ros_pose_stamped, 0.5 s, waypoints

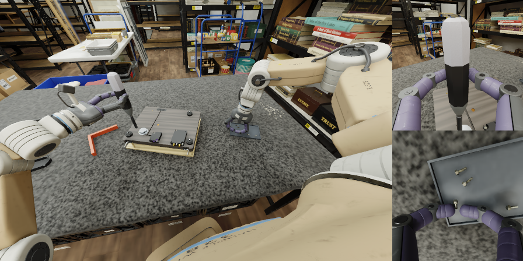R 414 -439 762, 9 4 -100, -82 -57 -9, 5, tips 0 -11 130, 0 10 130. L 581 -9 1011, 57 -82 -6, -82 -57 2, 25, tips 0 21 145, 0 -21 146. Base. Head -29 46. Camera 106 -42 1249, 61 -34 -72, -49 -87 0
right_pose: {position: {x: 0.4136, y: -0.4389, z: 0.7622}, orientation: {x: -0.884, y: 0.464, z: -0.029, w: 0.037}}
right_gripper: {position: 0.0051}
right_thumb: {thumb_x: 0.0000, thumb_y: -0.0114, thumb_z: 0.1299}
right_index: {index_x: 0.0000, index_y: 0.0104, index_z: 0.1303}
left_pose: {position: {x: 0.5813, y: -0.0092, z: 1.0108}, orientation: {x: 0.650, y: -0.331, z: 0.603, w: 0.322}}
left_gripper: {position: 0.0250}
left_thumb: {thumb_x: 0.0000, thumb_y: 0.0211, thumb_z: 0.1450}
left_index: {index_x: 0.0000, index_y: -0.0205, index_z: 0.1461}
base: {forward: 0.0000, left: 0.0000, turn_left: 0.000}
head: {pan: -0.513, tilt: 0.796}

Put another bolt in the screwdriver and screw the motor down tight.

right_pose: {position: {x: 0.4141, y: -0.4395, z: 0.7628}, orientation: {x: -0.884, y: 0.464, z: -0.029, w: 0.037}}
right_gripper: {position: 0.0000}
right_thumb: {thumb_x: 0.0000, thumb_y: -0.0051, thumb_z: 0.1283}
right_index: {index_x: 0.0000, index_y: 0.0031, index_z: 0.1286}
left_pose: {position: {x: 0.5815, y: -0.0091, z: 1.0112}, orientation: {x: 0.648, y: -0.333, z: 0.603, w: 0.325}}
left_gripper: {position: 0.0100}
left_thumb: {thumb_x: 0.0000, thumb_y: -0.0079, thumb_z: 0.1309}
left_index: {index_x: 0.0000, index_y: 0.0234, index_z: 0.1191}
